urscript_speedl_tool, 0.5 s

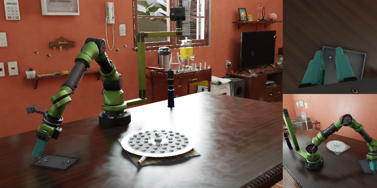R -393 421 995, -46 89 1, 1 0 100, 24. Camera 1228, -1 21 98, 100 3 0

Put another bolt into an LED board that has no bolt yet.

speedl(in_tool([0.001, -0.002, 0.014, 0.01, 0.00, -0.02]), a=5)
rq_move(189)
